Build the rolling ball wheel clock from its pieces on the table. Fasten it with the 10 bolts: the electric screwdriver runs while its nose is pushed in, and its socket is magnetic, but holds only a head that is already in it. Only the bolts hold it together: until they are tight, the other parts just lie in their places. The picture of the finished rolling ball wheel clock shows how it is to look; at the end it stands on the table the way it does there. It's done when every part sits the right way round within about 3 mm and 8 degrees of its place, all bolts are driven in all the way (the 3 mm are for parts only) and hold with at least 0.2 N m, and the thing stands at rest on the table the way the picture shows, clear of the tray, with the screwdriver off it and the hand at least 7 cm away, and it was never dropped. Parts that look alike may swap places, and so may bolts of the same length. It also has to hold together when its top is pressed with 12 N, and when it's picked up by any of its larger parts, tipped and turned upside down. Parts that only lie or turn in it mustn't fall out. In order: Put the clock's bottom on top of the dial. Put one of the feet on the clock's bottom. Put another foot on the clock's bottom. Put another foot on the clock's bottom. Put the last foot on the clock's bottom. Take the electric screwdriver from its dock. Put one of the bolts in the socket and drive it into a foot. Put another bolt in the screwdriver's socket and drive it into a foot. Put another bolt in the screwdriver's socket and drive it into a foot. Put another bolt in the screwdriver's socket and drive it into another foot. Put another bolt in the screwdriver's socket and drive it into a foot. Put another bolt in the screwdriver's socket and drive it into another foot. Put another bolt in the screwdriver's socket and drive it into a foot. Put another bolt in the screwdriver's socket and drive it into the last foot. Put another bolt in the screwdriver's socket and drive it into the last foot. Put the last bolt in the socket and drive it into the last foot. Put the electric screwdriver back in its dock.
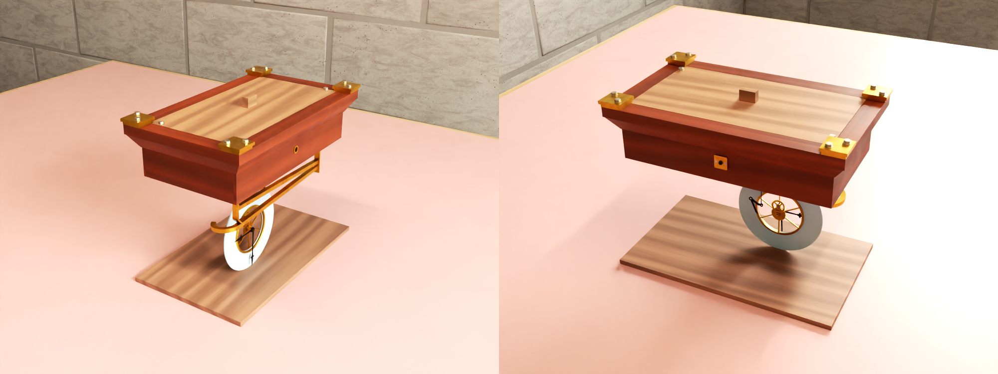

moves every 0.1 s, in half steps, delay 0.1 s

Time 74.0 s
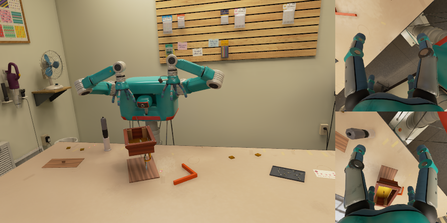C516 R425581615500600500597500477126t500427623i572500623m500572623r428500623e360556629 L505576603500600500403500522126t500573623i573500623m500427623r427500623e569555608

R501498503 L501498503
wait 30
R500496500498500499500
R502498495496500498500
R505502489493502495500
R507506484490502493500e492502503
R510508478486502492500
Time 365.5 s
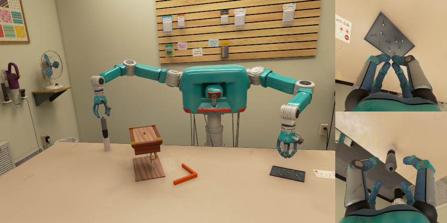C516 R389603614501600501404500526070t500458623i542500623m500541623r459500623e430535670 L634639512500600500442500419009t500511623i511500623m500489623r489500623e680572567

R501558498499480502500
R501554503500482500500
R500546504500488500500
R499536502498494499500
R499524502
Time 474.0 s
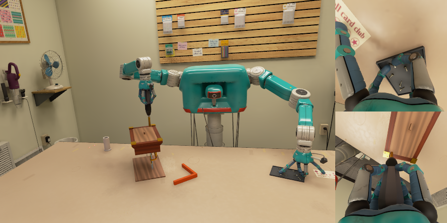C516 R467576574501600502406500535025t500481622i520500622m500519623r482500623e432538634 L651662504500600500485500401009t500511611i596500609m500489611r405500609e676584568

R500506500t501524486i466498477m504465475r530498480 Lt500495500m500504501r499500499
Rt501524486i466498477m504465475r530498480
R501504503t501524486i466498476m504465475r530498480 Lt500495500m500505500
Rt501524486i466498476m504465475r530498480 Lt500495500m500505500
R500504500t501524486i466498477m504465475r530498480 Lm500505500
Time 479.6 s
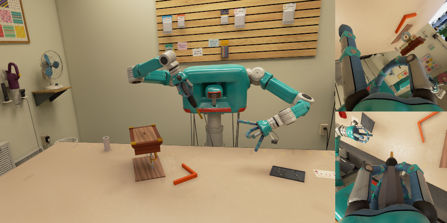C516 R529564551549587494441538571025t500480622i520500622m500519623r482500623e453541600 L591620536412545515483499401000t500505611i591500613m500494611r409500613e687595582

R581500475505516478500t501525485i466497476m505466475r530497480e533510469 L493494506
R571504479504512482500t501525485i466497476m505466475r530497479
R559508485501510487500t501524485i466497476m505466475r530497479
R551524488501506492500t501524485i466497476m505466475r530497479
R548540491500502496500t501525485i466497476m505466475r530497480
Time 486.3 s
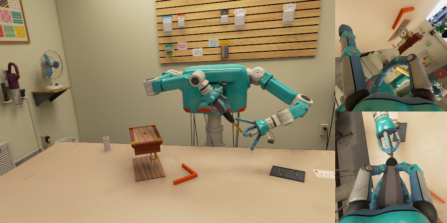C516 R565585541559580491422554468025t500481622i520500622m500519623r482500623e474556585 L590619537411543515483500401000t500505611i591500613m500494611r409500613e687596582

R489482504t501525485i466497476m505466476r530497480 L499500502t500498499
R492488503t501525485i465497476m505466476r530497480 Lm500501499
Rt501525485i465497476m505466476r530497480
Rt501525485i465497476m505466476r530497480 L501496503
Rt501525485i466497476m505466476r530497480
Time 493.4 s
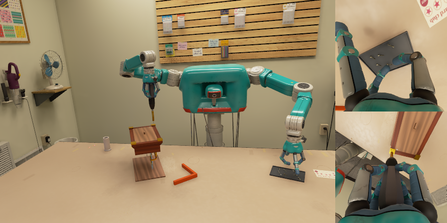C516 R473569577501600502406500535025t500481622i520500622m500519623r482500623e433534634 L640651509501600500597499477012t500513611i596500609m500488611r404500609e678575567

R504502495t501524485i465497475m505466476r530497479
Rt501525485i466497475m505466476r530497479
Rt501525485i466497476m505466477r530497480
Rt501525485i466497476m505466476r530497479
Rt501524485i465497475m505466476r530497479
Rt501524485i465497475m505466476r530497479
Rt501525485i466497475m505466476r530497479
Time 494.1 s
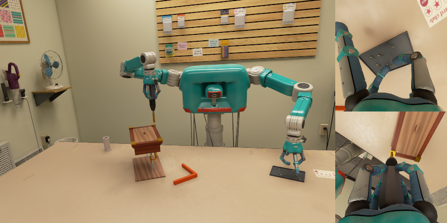C516 R473570576501600502406500535025t500481622i520500622m500519623r482500623e433534633 L640651509501600500597499477012t500513611i596500609m500488611r404500609e678575567

Rt501525485i466497476m505466477r530497480
Rt501525485i466497476m505466476r530497479
Rt501524485i465497475m505466476r530497479
Rt501524485i465497475m505466476r530497479
R501496503t501525485i466497475m505466476r530497479
R500498504t501525485i466497476m505466477r530497480
R500498504t501525485i466497476m505466476r530497479
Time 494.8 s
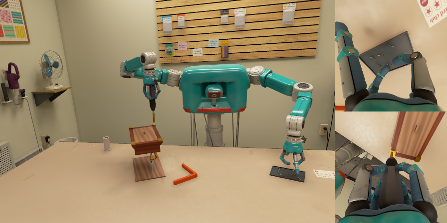C516 R473570576501600502406500535025t500481622i520500622m500519623r482500623e433534633 L640651509501600500597499477012t500513611i596500609m500488611r404500609e678575567

Rt501524485i465497475m505466476r530497479
R501498503t501524485i465497475m505466476r530497479
Rt501525485i466497476m505466476r530497479
Rt501524485i466497476m505466476r530497479
Rt501524485i466497476m505466476r530497479
Rt501524485i466497476m505466476r530497479
Rt501524485i466497476m505466476r530497479
Rt501524485i466497476m506466476r530497479
R501496503t501524485i466497476m506466476r530497479
Rt501524485i466497476m506466476r530497479
Rt501524485i466497476m506466476r530497479
Rt501524485i466497476m506466476r530497479
Rt501524485i466497476m506466476r530497479
Rt501524485i466497476m506466476r530497479e498528486
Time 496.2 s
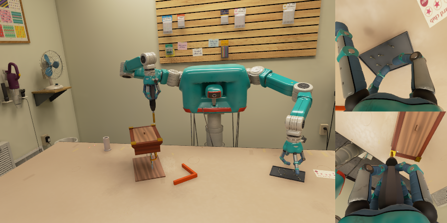C516 R473570576501600502406500535025t500481622i520500622m500519623r482500622e433534633 L640651509501600500597499477012t500513611i596500609m500488611r404500609e678575567

Rt501524485i466497476m506466476r530497479
Rt501524485i466497476m506466476r530497479
Rt501524485i465497475m506466476r530497479
Rt501524485i465497475m506466476r530497479
Rt501524486i466497476m506466477r530497480
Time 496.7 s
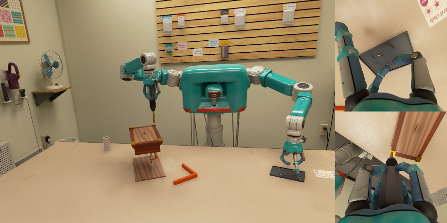C516 R473570576501600502406500535025t500481622i520500622m500519623r482500622e433538631 L640651509501600500597499477012t500513611i596500609m500488611r404500609e678575567

Rt501524485i466497476m506466476r530497479
Rt501524486i466497476m506466477r530497480
Rt501524485i465497475m506466476r530497479
Rt501525485i465497475m506466476r530497479
R497494501t501524485i466497475m506466476r530497479
R494496499t501524485i466497476m506466476r530497479
Rt501524486i466497476m506466477r530497480
R499496502t501524485i465497475m506466476r530497479
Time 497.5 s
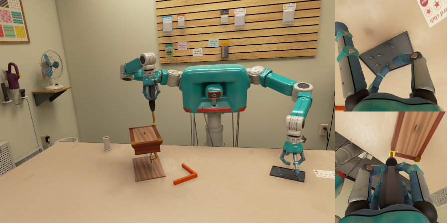C516 R473571576501600502406500535025t500481622i520500622m500519623r482500622e433538632 L640651509501600500597499477012t500513611i596500609m500488611r404500609e678575567

R504498502t501524486i465497475m506466477r530497480
R510498502t501524485i465497475m506466476r530497479
R511496500t501524486i466497476m506466477r530497480
R506496501t501525485i466497476m506466476r530497479
R501496503t501525485i466497476m506466477r530497480
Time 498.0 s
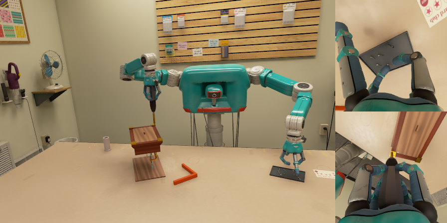C516 R474571576500600503406500535025t500481622i520500622m500519623r482500622e433538631 L640651509501600500597499477012t500513611i596500609m500488611r404500609e678575567

R496496505500500500500t501525485i466497476m506466477r530497480
R496496505t501524485i466497475m506466476r530497479
Rt501524486i466497476m506466477r530497480
Rt501524486i466497476m506466477r530497480
R501494503t501524486i466497476m506466477r530497480
Rt501525485i466497475m506466476r530497479
Rt501525485i466497476m506466477r530497480
Rt501524485i466497475m506466476r530497479e499526488
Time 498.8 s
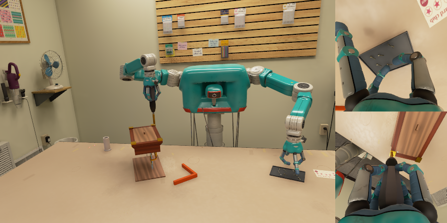C516 R473572576501600503406500535025t500481622i520500622m500519623r482500622e433539631 L640651509501600500597499477012t500513611i596500609m500488611r404500609e678575567

Rt501524486i466497476m506466477r530497480
Rt501524485i466497476m506466476r530497479
Rt501525485i466497476m506466476r530497479
Rt501525485i466497475m506466476r530497479
Rt501524486i466497476m506466477r530497480
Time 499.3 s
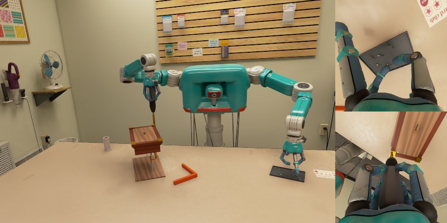C516 R473572576501600503406500535025t500481622i520500622m500519623r482500622e432542630 L640651509501600500597499477012t500513611i596500609m500488611r404500609e678575567

Rt501524486i466497476m506466477r530497480
Rt501524486i466497476m506466477r530497480
Rt501525485i466497476m506466477r530497480
Rt501525485i466497476m506466477r530497480
R501496503t501525485i466497475m506466476r530497479
R501500503t501524485i466497475m506466476r530497479
R501504503t501524486i466497476m506466477r530497480
R501506503t501524486i466497477m506466477r530497480
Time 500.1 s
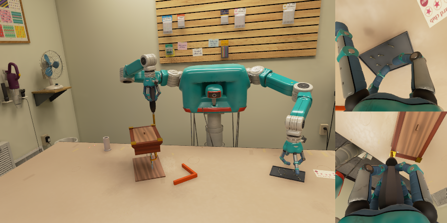C516 R473572576500600502406500535025t500481622i520500622m500519623r482500622e432542630 L640651509501600500597499477012t500513611i596500609m500488611r404500609e678575567

R499506502t501524486i466497477m506466477r530497480
Rt501525485i466497476m506466476r530497479
Rt501524485i466497476m506466476r530497479
Rt501524486i466497477m506466477r530497480
Rt501524486i466497477m506466477r529497480
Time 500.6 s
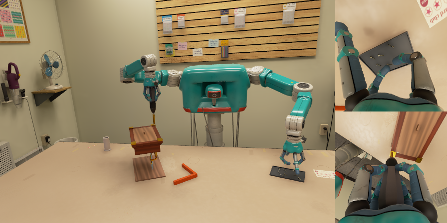C516 R473573576500600502406500535025t500481622i520500622m500519623r482500622e432542630 L640651509501600500597499477012t500513611i596500609m500488611r404500609e678575567

R499504502t501524486i466497477m506466477r529497480
Rt501524485i466497476m506466476r530497479
Rt501524485i466497476m506466476r530497479
R499504502t501524486i466497477m506466477r529497480
Rt501524486i466497477m506466477r529497480
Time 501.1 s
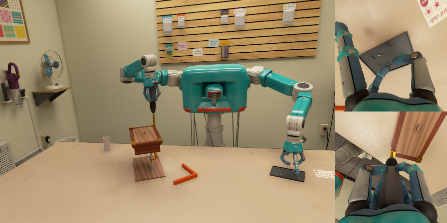C516 R473573576501600502406500535025t500481622i520500622m500519623r482500622e432542630 L640651509501600500597499477012t500513611i596500609m500488611r404500609e678575567

Rt501524486i466497477m506466477r529497480
R501504503t501524486i466497477m506466477r529497480
Rt501524486i466497477m506466477r529497480
R499504502t501524486i466497477m506466477r529497480
Rt501524486i466497477m506466477r529497480
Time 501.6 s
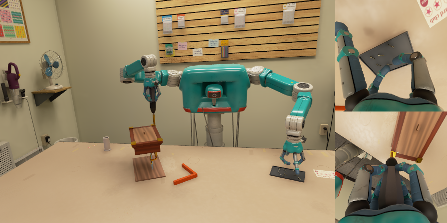C516 R473573576500600502406500535025t500481622i520500622m500519623r482500622e432542630 L640651509501600500597499477012t500513611i596500609m500488611r404500609e678575567

Rt501524486i466497477m506466477r529497480
Rt501524486i466497477m506466477r529497480
R499504502t501524486i466497477m506466477r529497480
Rt501524486i466497477m506466477r529497480
Rt501524486i466497477m506466477r529497480
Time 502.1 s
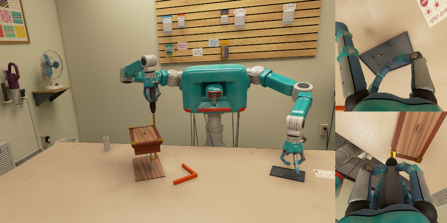C516 R473573576500600502406500535025t500481622i520500622m500519623r482500622e432542630 L640651509501600500597499477012t500513611i596500609m500488611r404500609e678575567

R499504502t501524486i466497477m506466477r529497480
Rt501524486i466497477m506466477r529497480
Rt501524486i466497477m506466477r529497480
Rt501524486i466497477m506466477r529497480
R501504503t501524486i466497477m506466477r529497480
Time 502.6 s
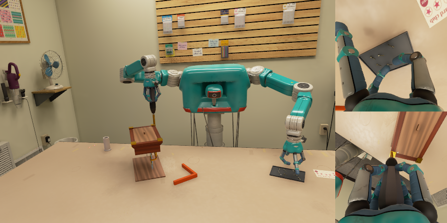C516 R473574576501600502406500535025t500481622i520500622m500519623r482500622e432543630 L640651509501600500597499477012t500513611i596500609m500488611r404500609e678575567

Rt501524486i466497477m506466477r529497480
R499504502t501524486i466497477m506466477r529497480
Rt501524485i467497477m506466476r529497480 L503500503
R499504502t501524486i466497477m506466477r529497480 L508506506
Rt501524486i466497477m506466477r529497480 L513514510
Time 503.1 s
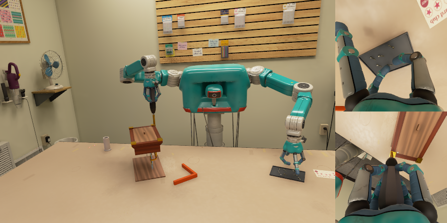C516 R473574576500600502406500535025t500481622i520500622m500519623r482500622e432543630 L641652509501600500597499477012t500513611i596500609m500488611r404500609e679576567

Rt501524486i466497477m506466477r529497480 L517524516
R499504502t501524486i466497477m506466476r529497480 L519530517
Rt501524486i466497477m506466476r529497480 L517528512
Rt501524486i466497477m506466476r529497480 L510522507
R499504502t501524486i466497477m506466476r529497480 L503516503
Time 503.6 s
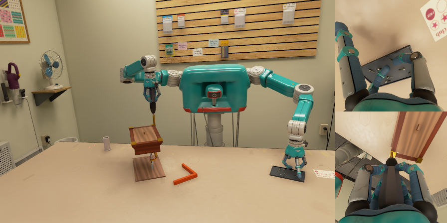C516 R473574576500600502406500535025t500481622i520500622m500519623r482500622e432543631 L645659512501600500597499477012t500513611i596500609m500488611r404500609e681579570

Rt501524486i466497477m506466476r529497480 L500512500
Rt501524486i466497477m506466476r529497480 L498510499
Rt501524486i466497477m506466476r529497480 L500506500
R499504502t501524486i466497477m506466476r529497480
Rt501524486i466497477m506466476r529497480
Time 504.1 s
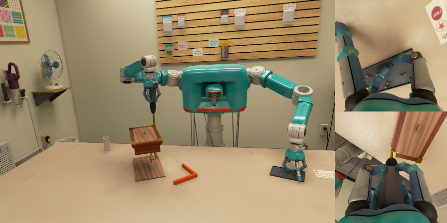C516 R473574576501600502406500535025t500481622i520500622m500519623r482500622e432543631 L645662512501600499597499477012t500513611i596500609m500488611r404500609e680580569

Rt501524486i466497477m506466476r529497480 Lt500495500m500505500
R502504501t501524486i466497477m506466476r529497480
Rt501524486i466497477m506466476r529497480
R499504502t501524486i467497477m506466476r529497480 Lt500496500m500504500
R499504502t501524485i467497477m506466476r529497480 Lt500496501m500504501
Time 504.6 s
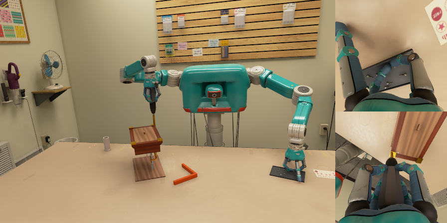C516 R473574576500600502406500535025t500481622i520500622m500519623r482500622e432543631 L645662512501600500597499477001t500507610i596500609m500493610r404500609e680580569

Rt501524486i466497477m506466476r529497480 Lt500496501m500504501
Rt501524486i466497477m506466476r529497480 Lt500500499m500501499
Rt501524486i466497477m506466476r529497480 L500500500t500498497i499500501m500504496r501500501
Rt501524486i467497478m506466476r529497480 Li497500502m500505495r503500502
Rt501524486i467497478m506466476r529497480 Lt500496498i496500503m500506496r504500503
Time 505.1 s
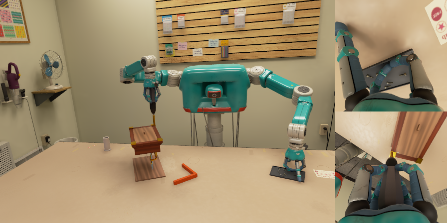C516 R473574576500600502406500534025t500481622i520500622m500519623r482500622e432543631 L645662512501600500597499477000t500505610i595500610m500494610r405500610e680580569

R499506502t501524486i467497477m506466476r529497480 Li496500503r504500503
R500504500t501524486i467497477m506466476r529497480 Lt500496498i495500504m500507496r505500504
Rt501524486i467497477m506466476r529497480 Li495500504m500508495r505500504
Rt501524486i467497477m506466476r529497480 L499498502i494500504m500507495r505500504
R499506502t501524486i466497477m506466476r529497480 L499494502t500497498i494500504m500506496r505500504
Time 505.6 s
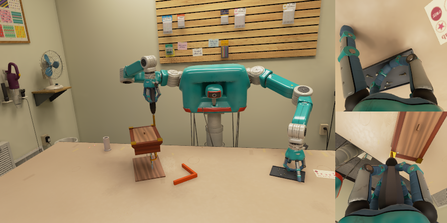C516 R473574576501600502406500535025t500481622i520500622m500519623r482500622e432543631 L645662512501600499597499477000t500505611i589500614m500494611r408500612e680580569

Rt501524486i466497477m506466476r529497480 L499490502m500505496
R501504503t501524486i467497477m506466476r529497480 L501484503t500498498i494500504m500504497r505500504
Rt501524486i467497477m506466476r529497480 L501480503t500498499i497500502
Rt501524486i467497478m506466476r529497480 L499478502m500503498r502500501
Rt501524486i467497478m506466476r529497480 L497478501i501500499r499500499
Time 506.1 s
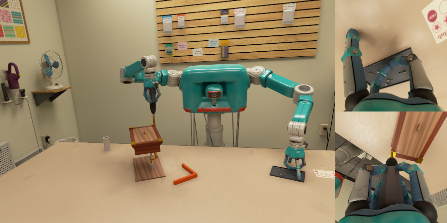C516 R473574576500600502406500535025t500481622i520500622m500519623r482500622e432543631 L645659513501600500597499477000t500505611i583500618m500494611r412500616e681579570

Rt501524485i467497477m506466476r529497480 Li502500498r498500498
Rt501524486i467497477m506466476r529497480 Lt500499499i503500498r496500497
Rt501524486i467497477m506466476r529497480
Rt501524486i467497477m506466476r529497480 Li503500499
Rt501524486i467497477m506466476r529497480 Li502500499r496500497
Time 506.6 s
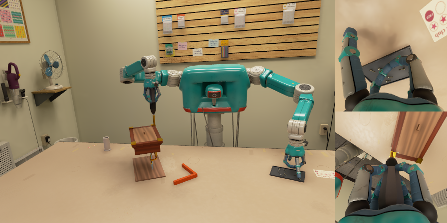C516 R473574576500600502406500535025t500481622i520500622m500519623r482500622e432543631 L645657512501600500597499477000t500505611i586500616m500494611r412500616e682578570

Rt501524486i467497477m506466476r529497480
Rt501524486i467497478m506466476r529497480 Li503500497
Rt501524485i467497477m506466476r529497480
Rt501524486i467497477m506466476r529497480
Rt501524486i467497477m506466476r529497480 Li505500496
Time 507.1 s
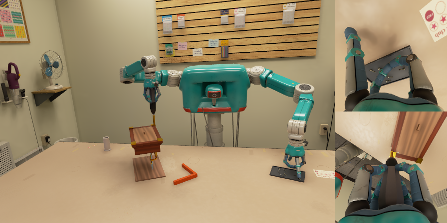C516 R473574576500600502406500535025t500481622i520500622m500519623r482500622e432543631 L645657512501600500597499477000t500505611i586500616m500494611r410500614e682578570

Rt501524486i467497477m506466476r529497480 Lr499500499
Rt501524486i467497478m506466476r529497480
Rt501524485i467497477m506466476r529497480
Rt501524486i467497477m506466476r529497480
Rt501524486i467497477m506466476r529497480
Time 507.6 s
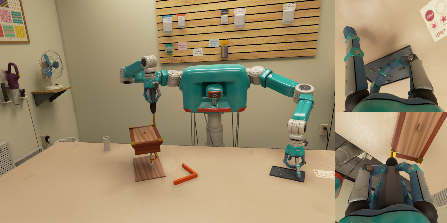C516 R473574576500600502406500535025t500481622i520500622m500519623r482500622e432543631 L645657512501600500597499477000t500505611i587500616m500494611r411500615e682578570

Rt501524486i467497478m506466476r529497480
Rt501524486i467497478m506466476r529497480
R499498502t501524485i467497477m506466476r529497480 L499488502
R499492502t501524486i467497477m506466476r529497480 L499478502499500502500
R499484502t501524486i467497477m506466476r529497480e503486503 L491468505499508506500
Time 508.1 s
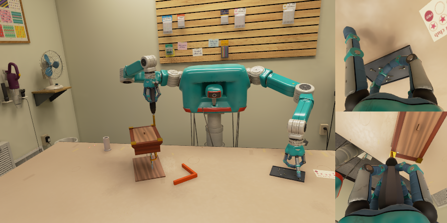C516 R473574576500600502406500535025t500481622i520500622m500519623r482500622e432543631 L645655513500600499597500477000t500505611i587500616m500494611r411500615e683577570

R499474502t501524486i467497477m506466476r529497480e505474504 L480462511501516513500
R506460501500502500500t501524485i466497477m506466476r529497480e506470501 L466454518499528522500
R515456500499504497500t501525485i466497477m506466476r529497480 L451450522498540530500
R530464491499508493500t501525485i466497477m506466476r529497480e511478485 L441458529497548536500
R546470479499510487500t501524485i466497476m506466476r529497480 L436460531495552541500
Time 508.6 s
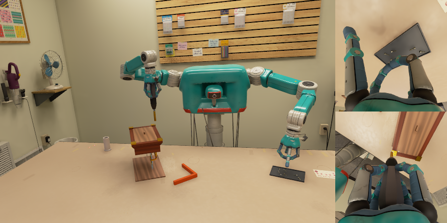C516 R477566575503600502407502538025t500481622i520500622m500519623r482500622e434536629 L633644517477597501583520449000t500505611i588500616m500494611r411500615e688574573

R566478470497514481500t501524485i466497476m506466476r529497480e519490462 L436460531490550542500
R582484464496520479500t501524485i466497476m506466476r529497480 L432456529488550543500
R589490463499522478500t501525485i466497476m506466476r529497480 L432454531483548543500
R592496460500522476500t501525485i466497476m506466476r529497480 L432456531480546546500
R594498461500522476500t501524485i466497476m506466476r529497480 L433458534475544546500
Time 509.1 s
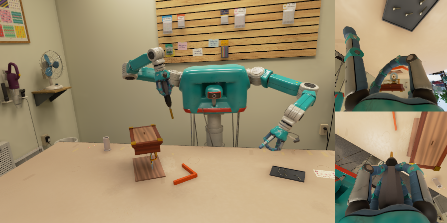C516 R499564565523597499418520553025t500481622i520500622m500519623r482500622e441536616 L614633525443581508538535415000t500505611i588500616m500494611r411500615e691579576

R593496462501522474500t501524485i466497476m506466476r529497480 L434460536473542547500
R592494466501520474500t501524485i466497476m506466476r529497480 L437462533469538545500
R592492464502520475500t501525485i466497476m506466476r529497480 L436464531466536546500
R590492463502520475500t501525485i466497476m506466476r529497480 L441466529468530543500
R589492463503520473500t501524485i466497476m506466476r529497480 L447470527472524538500
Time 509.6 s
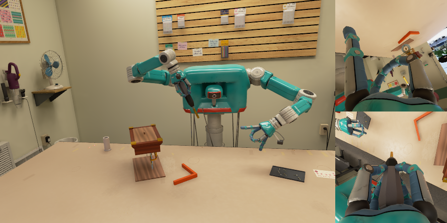C516 R526564554545589495437536569025t500481622i520500622m500519623r482500622e451539603 L595623534417554513494513401000t500505611i588500616m500494611r411500615e689591580

R583496465505518474500t501524485i466497476m506466476r529497480 L462476522479518528500
R582500464506518476500t501524485i466497476m506466476r529497480 L476484515485512520500
R575510468504514480500t501525485i466497476m506466476r529497480 L488490508
R570520474503510484500t501525485i466497477m506466476r529497480
R560532483501506492500t501524485i466497477m506466476r529497480 L501496503499500502500
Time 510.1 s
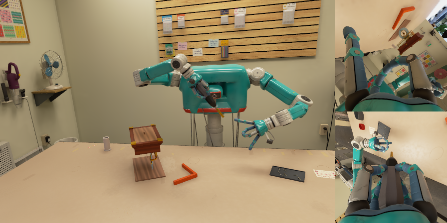C516 R548567545561579492456543579025t500481622i520500622m500519623r482500622e461545593 L589619537411543515483500401000t500505611i588500615m500495611r411500614e686596581

R554542487500504496500t501524485i466497476m506466476r529497480 L501496503
R543546491t501525485i466497476m506466476r529497480 L501498503500500500500
R533542495500500500500t501525485i466497476m506466476r529497480
R522530499t501524485i466497477m506466476r529497480
R517516501t501524485i466497477m506466476r529497480
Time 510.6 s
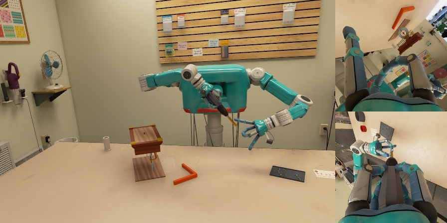C516 R560579542562578491458543580025t500481622i520500622m500519623r482500622e469551588 L589619537411542515483500401000t500505611i588500615m500495611r411500614e686596581

R507506503t501525485i466497476m506466476r529497480
Rt501525485i466497476m506466476r529497480
Rt501525485i466497476m506466476r529497480
Rt501524485i466497476m506466476r529497480
Rt501524485i466497476m506466476r529497480
Rt501525485i466497477m506466476r529497481
Rt501525485i466497477m506466476r529497481
Rt501525485i466497476m506466476r529497480
Rt501524485i466497476m506466476r529497480
Rt501524485i466497476m506466476r529497480
Rt501525485i466497477m506466476r529497481
Rt501525485i466497477m506466476r529497481
Rt501525485i466497477m506466476r529497481
Rt501524485i466497476m506466476r529497480
R504500502t501524485i466497476m506466476r529497480
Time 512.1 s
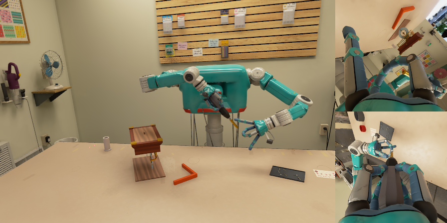C516 R560580542562578491458543580025t500481622i520500622m500519623r482500622e469552588 L589619537411542515483500401000t500505611i588500615m500495611r410500614e686596581

R510508502t501525485i466497476m506466476r529497480
R515516500t501525485i466497477m506466476r529497481
R515520500t501525485i466497477m506466476r529497481
R515516500t501524485i466497476m506466476r529497480
R513510501t501524485i466497476m506466476r529497480
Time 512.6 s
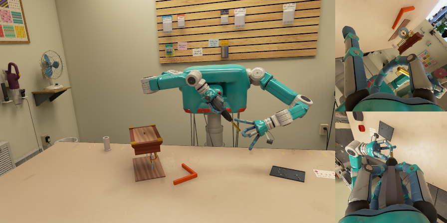C516 R564585541562578491458543580025t500481622i520500622m500519623r482500622e471554586 L589619537411542515483500401000t500505611i588500615m500495611r410500614e686596581

R510506502t501525485i466497477m506466476r529497481 L501494503
R505502502t501525485i466497477m506466476r529497481
Rt501525485i466497477m506466476r529497481
R501498503t501524486i466497477m506466476r529497481
Rt501524486i466497477m506466476r529497481
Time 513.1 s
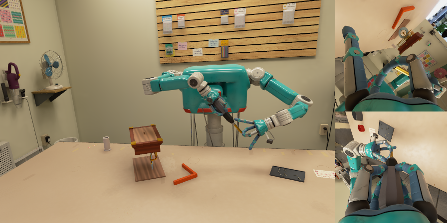C516 R565587541562578491458543580025t500481622i520500622m500519623r482500622e472555586 L589619537411542515483500401000t500505611i588500615m500494611r410500614e686596581

R502498501t501524485i466497476m506466476r529497481
Rt501525485i466497476m506466476r529497481
R501496503t501525485i466497476m506466476r529497481
R502496505t501525485i466497477m506466476r529497481
R503496503t501525485i466497477m506466476r529497481
